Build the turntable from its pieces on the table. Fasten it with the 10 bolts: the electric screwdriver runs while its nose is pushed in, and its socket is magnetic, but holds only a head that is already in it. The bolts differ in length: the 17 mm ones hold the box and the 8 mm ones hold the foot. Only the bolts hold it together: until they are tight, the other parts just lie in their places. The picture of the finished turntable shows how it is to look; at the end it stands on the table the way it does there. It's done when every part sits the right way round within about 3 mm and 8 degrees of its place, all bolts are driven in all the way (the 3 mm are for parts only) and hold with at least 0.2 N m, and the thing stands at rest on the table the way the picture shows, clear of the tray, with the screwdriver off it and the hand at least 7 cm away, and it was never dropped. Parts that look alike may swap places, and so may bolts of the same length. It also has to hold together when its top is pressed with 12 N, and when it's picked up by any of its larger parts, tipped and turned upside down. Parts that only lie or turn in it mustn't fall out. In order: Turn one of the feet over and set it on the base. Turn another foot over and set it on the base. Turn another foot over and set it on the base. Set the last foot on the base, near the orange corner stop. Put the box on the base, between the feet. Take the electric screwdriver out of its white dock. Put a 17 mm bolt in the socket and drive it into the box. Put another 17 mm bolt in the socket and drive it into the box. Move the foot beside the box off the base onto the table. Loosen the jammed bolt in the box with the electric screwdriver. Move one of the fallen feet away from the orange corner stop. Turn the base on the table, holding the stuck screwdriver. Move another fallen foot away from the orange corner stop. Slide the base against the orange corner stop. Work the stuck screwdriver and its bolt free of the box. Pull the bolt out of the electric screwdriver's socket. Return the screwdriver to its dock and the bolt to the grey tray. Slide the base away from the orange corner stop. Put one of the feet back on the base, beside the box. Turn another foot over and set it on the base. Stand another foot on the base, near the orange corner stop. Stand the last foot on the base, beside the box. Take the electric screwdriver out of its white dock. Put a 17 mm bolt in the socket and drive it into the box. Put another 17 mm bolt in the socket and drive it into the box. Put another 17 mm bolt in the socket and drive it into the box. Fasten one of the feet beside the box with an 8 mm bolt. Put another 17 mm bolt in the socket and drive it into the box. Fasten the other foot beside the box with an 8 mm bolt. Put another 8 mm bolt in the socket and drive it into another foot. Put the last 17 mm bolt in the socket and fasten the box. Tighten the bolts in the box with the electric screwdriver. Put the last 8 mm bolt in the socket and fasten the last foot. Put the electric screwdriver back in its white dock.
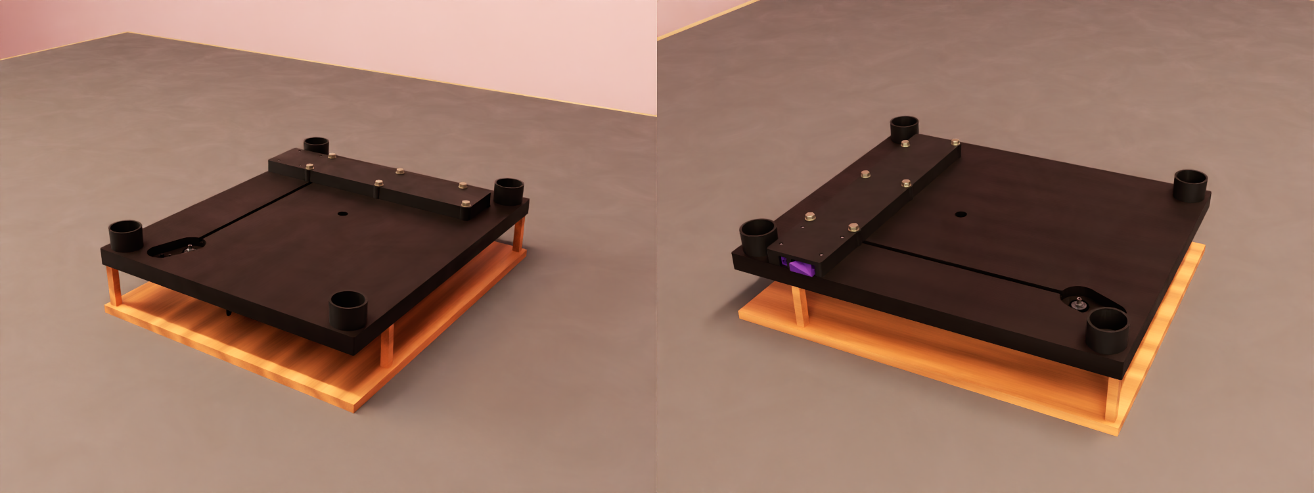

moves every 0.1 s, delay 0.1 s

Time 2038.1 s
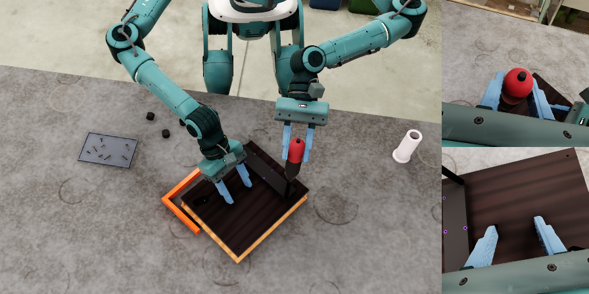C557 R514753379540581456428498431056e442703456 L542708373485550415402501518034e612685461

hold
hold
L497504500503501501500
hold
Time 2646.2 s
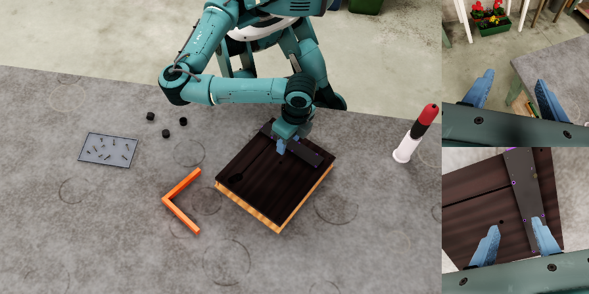C557 R536743407502600502572497569049e465709436 L688702465553558438424500435062e684698560

B489487448
B492490460
B496494478
B498497489
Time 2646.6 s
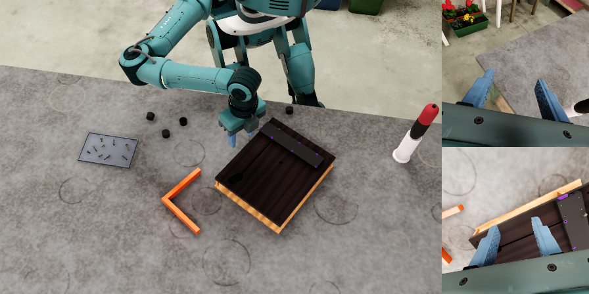C557 R510743412502600502581497558049e447709449 L669702447544558431416501447062e679698544

B498496483
B496491466
B493485450
B492482441
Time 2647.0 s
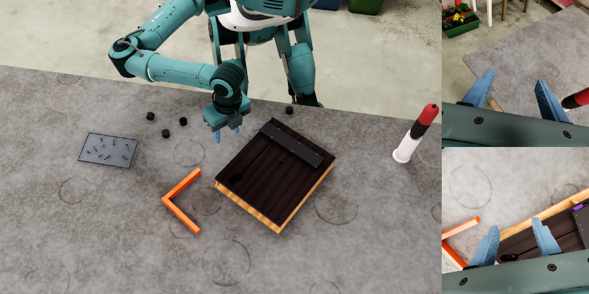C557 R501743415502600502584497554049e441710454 L662702441540558429413500451062e677698537

B492483440
B493485446
B494488458
B497493476
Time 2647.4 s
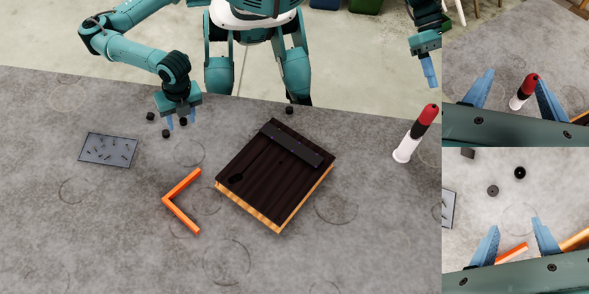C557 R469743426503600501593497537049e416709478 L631702421526558423405501469062e664698512

hold
hold
hold
hold
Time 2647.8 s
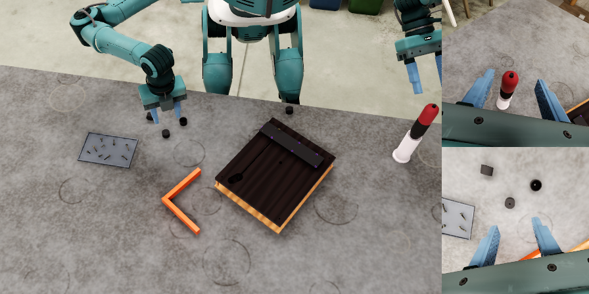C557 R465743428502600501594497534049e414710480 L627702419524558422404500471062e664698510

hold
hold
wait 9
R500500500500500500487
R503503505500498500500
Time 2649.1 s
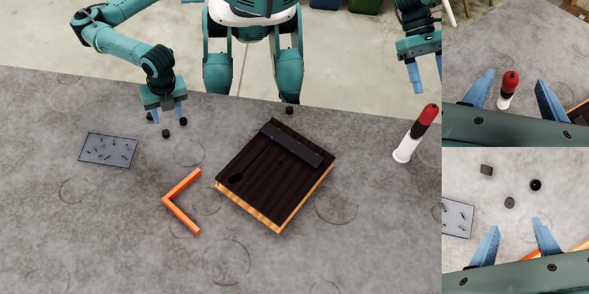C557 R465743428502600501594497534045e414709480 L627702419524558422404500471062e663698510

R508507513500495500500
R512513521500492500500
R516518526500489500500
R515522524500490500500
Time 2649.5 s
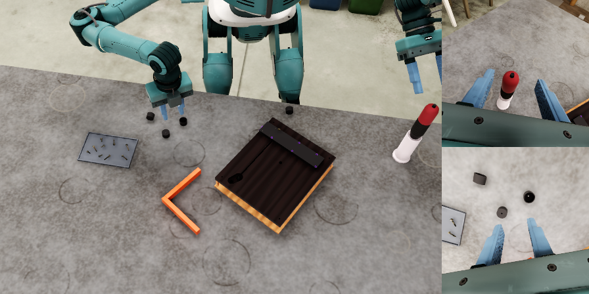C557 R470748436502600501589497545036e413711482 L627702419524558422404500471062e663698510

R512526518500493500500
R507525511500496500500
R502521505
R500514501
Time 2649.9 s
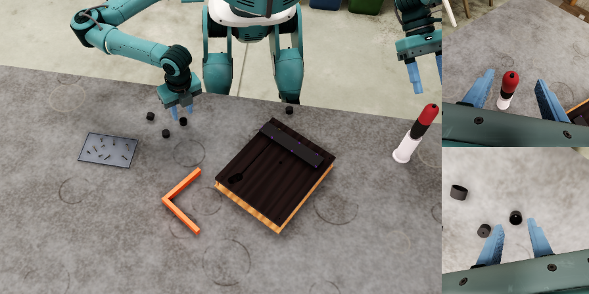C557 R473757442502600501586498551036e413714484 L627702419524558422404500471062e663698510

hold
hold
hold
hold
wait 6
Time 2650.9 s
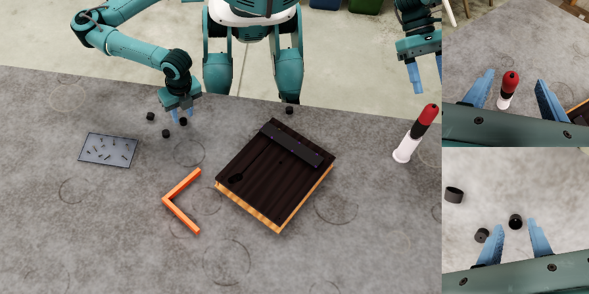C557 R473760442502600501586498551036e412715484 L627702419524558422404500471062e663698510

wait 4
R500501500500505500500
R500501500500511500500
R500501500500519500500
R500502499500525500500
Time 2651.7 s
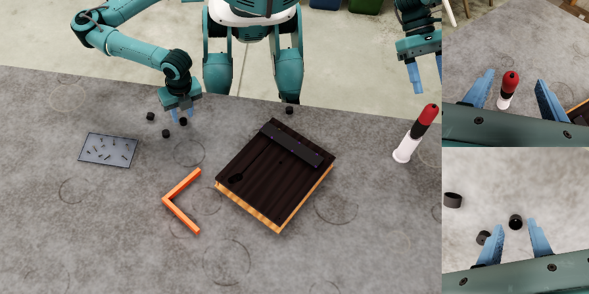C557 R473760442502600501593498536036e412715484 L627702419524558422404500471062e663698510

R500503499500528500500
R500503500500530500500
R500504500500531500500
R500504500500530500500
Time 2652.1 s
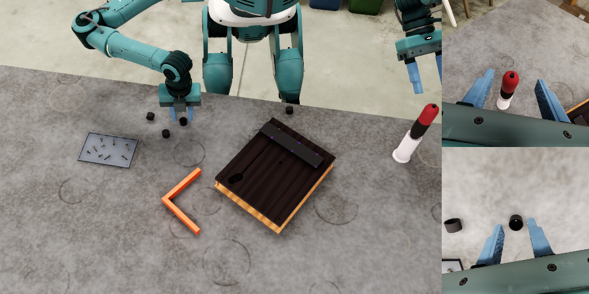C557 R473762442502600500600498492036e413716484 L627702419524558422404500471062e663698510

R500503500500530500500
R500502500500530500500
R500503500500530499500
R500503500500530499500
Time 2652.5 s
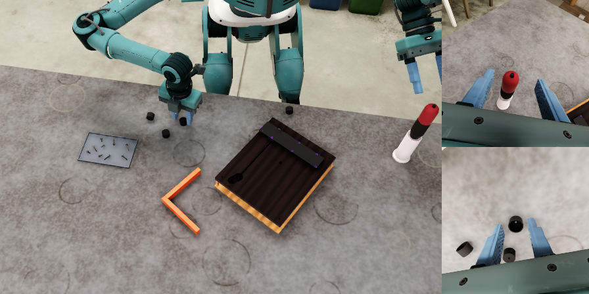C557 R473763443502600499586498449036e413718485 L627702419524558422404500471062e663698510

R500503500500528500500
R500503500500525500500
R500504500500519500500
R500505500500510500500
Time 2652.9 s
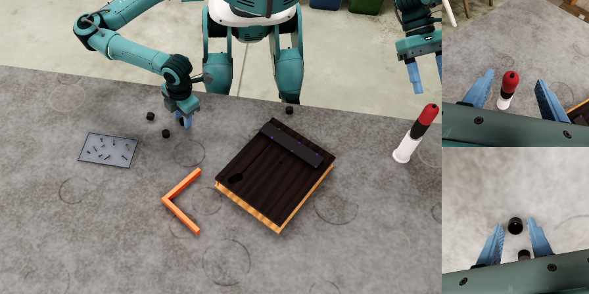C557 R473764443502600499561498421036e413719485 L627702419524558422404500471062e663698510

R500504500500504500500
R500502500500501500474
hold
R500500500500500500500
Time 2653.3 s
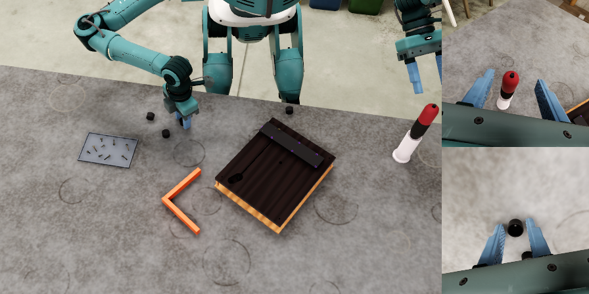C557 R473766443502600499558498419023e413719485 L627702419524558422404500471062e663698510

hold
hold
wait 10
R500497500
R500487500
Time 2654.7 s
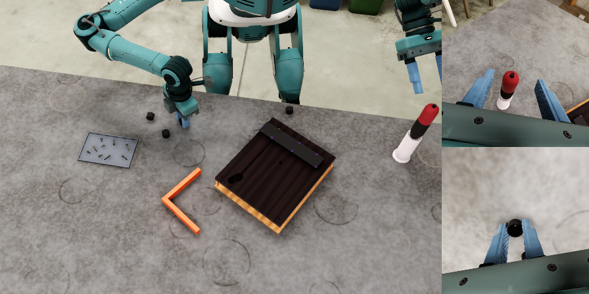C557 R473765443502600499558498419021e413719485 L627702419524558422404500471062e663698510

R503478500
R515474499500498500500
R529476497500496500500e519496473
R542482495501495500500e527490465
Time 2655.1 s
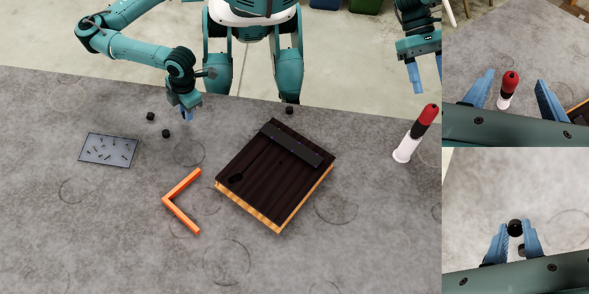C557 R480755442502600498561498421021e417717478 L627702419524558422404501471062e663698510

R549487494500495500500e533486462
R551488494500495500500e535483463
R551488494500494499500e538485466
R551489494500494499500e540483470
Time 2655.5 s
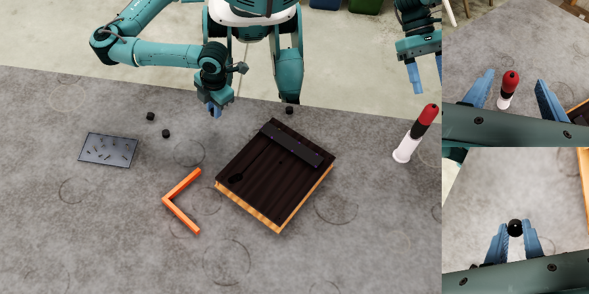C557 R499750440501600499566498425021e429712466 L627702419524558422404501471062e664698510

R550491494500494499500
R550491494499494499500e544489478
R549492495499494500500
R546492494500494500500
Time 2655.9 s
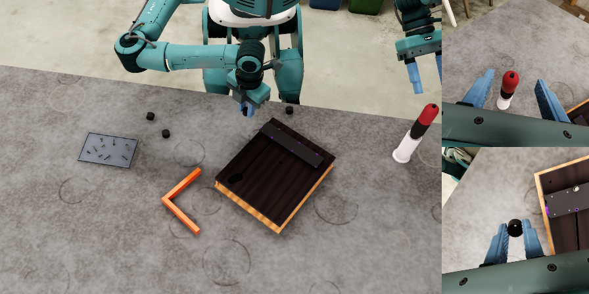C557 R521746437502600499573498432021e447706454 L627702419524558422404501471062e663698510

R540496494500495499500
R529506495500497499500
R517515497499498499500
R507519498
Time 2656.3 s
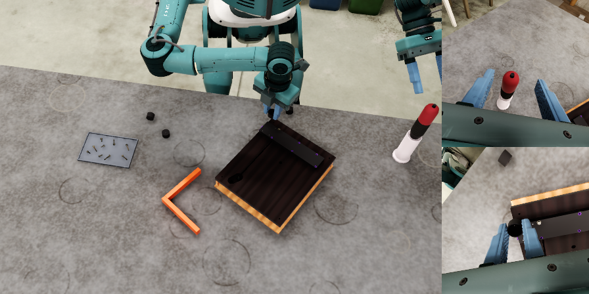C557 R537747435502600499577498437021e465706449 L627702419524558422404500471062e663699510

R502516498
R500509499
hold
hold
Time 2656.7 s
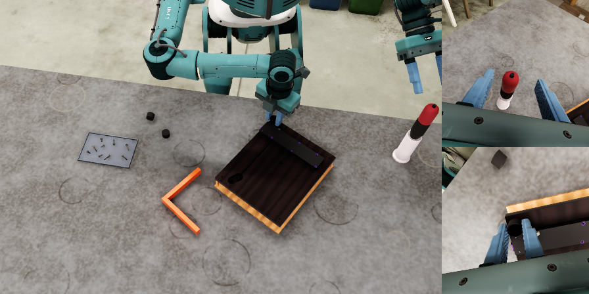C557 R537752434503600499577497437021e465708449 L627702419524558422404500471062e663699510

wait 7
R501501500
R501504501
R501505502
hold
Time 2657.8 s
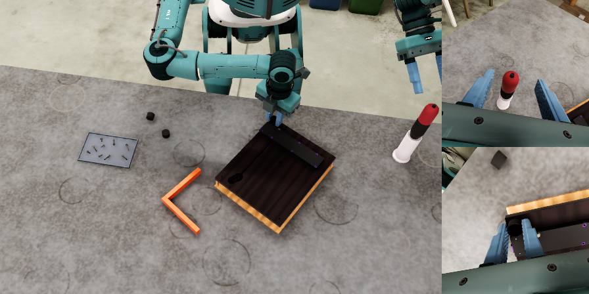C557 R537753435503600499577497437021e465708449 L627702419524558422404500471062e663699510

hold
hold
hold
hold
hold
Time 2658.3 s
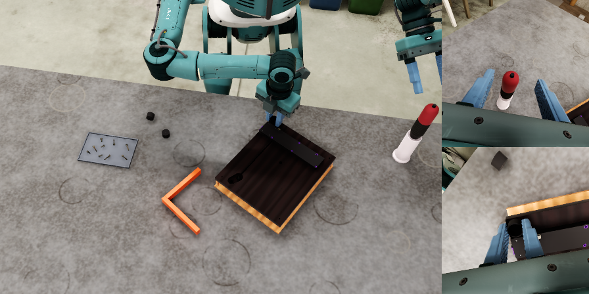C557 R537753435503600499577497437021e465708449 L627702419524558422404500471062e663699510

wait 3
R500500500500500500514
R500500500500500500508
hold
hold
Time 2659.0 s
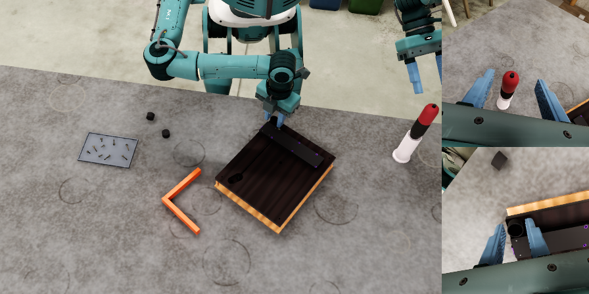C557 R537753435503600499577497437029e465708449 L627702419524558422404500471062e663699510

hold
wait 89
R500495500
R500484500
R505478505500499500506
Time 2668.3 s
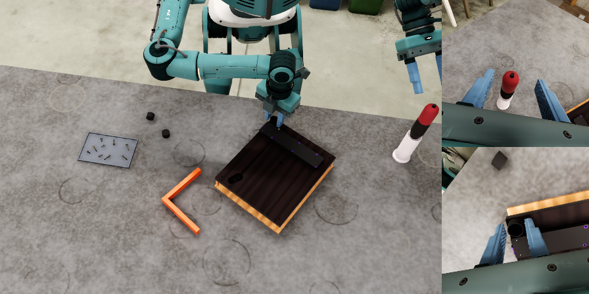C557 R537751435503600499577497437029e465707449 L627702419524558422404500471062e663699510

R514483516500495501500
R522494527500492501500
R526505534500491500500
R525515533500491500500
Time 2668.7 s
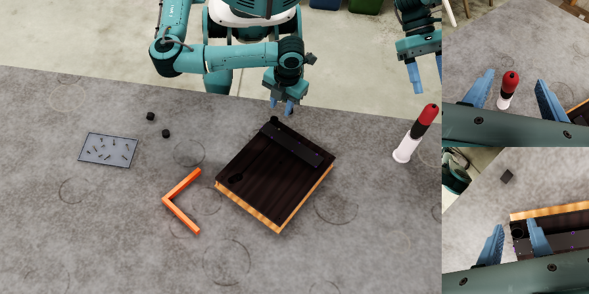C557 R544746443502600499582498443035e473705448 L627702419524558422404500471062e663699510

R518522525500493500500
R511524515501496500500
R504522507
R501517502500499500500
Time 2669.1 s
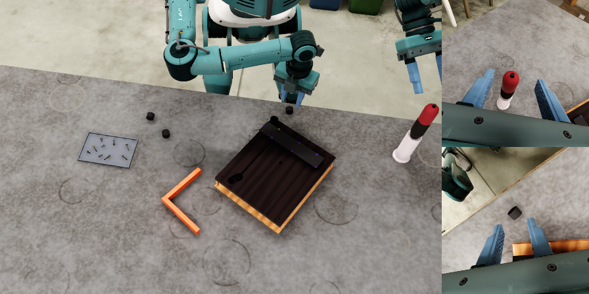C557 R551755452502600500587498451035e478710449 L627702419524558422404500471062e663699510

R499508500
R500502500
hold
hold
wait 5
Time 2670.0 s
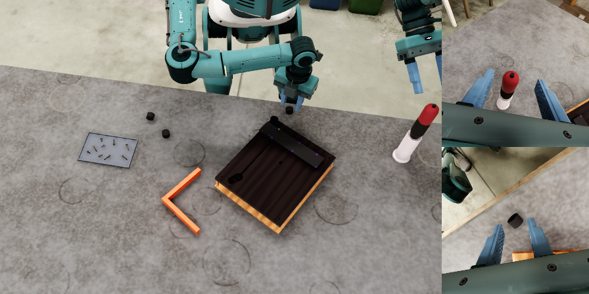C557 R551758452502600499587498451035e478711449 L627702419524558422404500471062e663699510

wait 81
R500497500
R500488500
R501481501
R501481501
R500484500
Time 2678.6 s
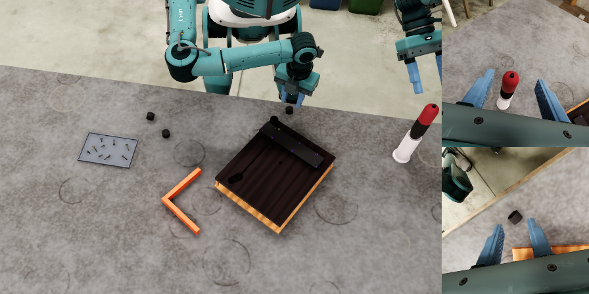C557 R551753453502600499587498451035e479708448 L627702419524558422404500471062e663699510

R500491500
hold
hold
hold
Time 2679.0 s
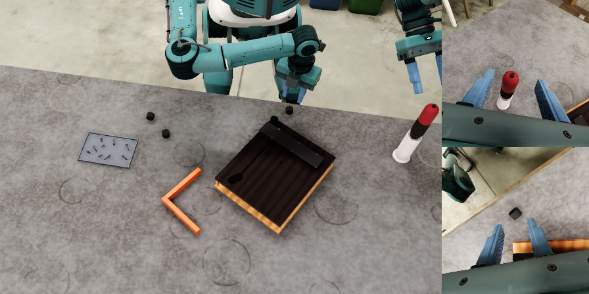C557 R552749453502600499587498451035e479706448 L627702419524558422404500471062e663699510

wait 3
B500497492
B499492476
B498486459
B497482447
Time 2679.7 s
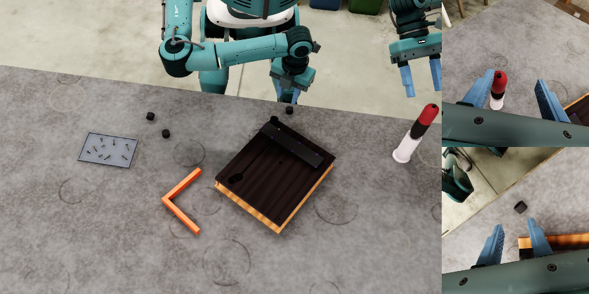C557 R545749452501600499585498447035e474706450 L619702414520558421403500476062e661699506

R499500500 B496480441
B496481443
B497485454
B498490468
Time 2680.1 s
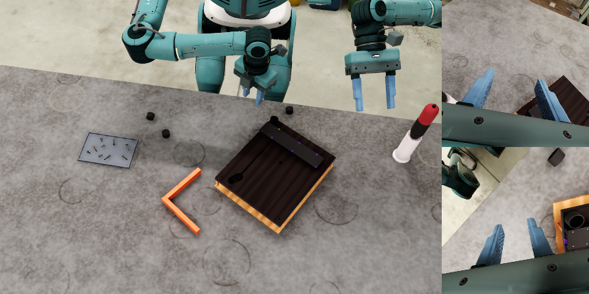C557 R518749452502600499574498432035e447707465 L584702402505558419400501494062e641699482

B500496486
hold
hold
hold
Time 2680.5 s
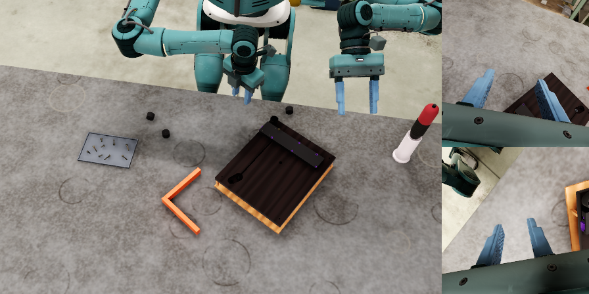C557 R515749453502600499572498431035e444707467 L580702400503558418400500497062e638699479

hold
hold
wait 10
R499500500
R490500496500504500500
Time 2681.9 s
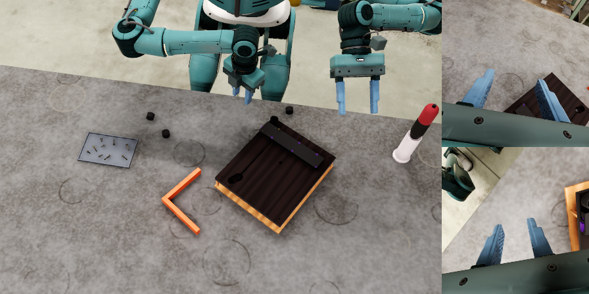C557 R515749453501600499572498431035e444707467 L580702401503558418400500497062e638699479

R478500492500509500500
R465500487500514500500
R456500483500518500500
R453499482500520500500
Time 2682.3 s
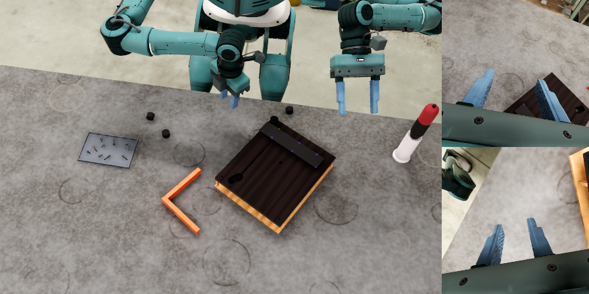C557 R504749448501600498560498420035e436707469 L580702401503558418400500497062e638699479

R453499483500521500500
R452499482500521500500
R451499481500520500500
R451499481500520500500
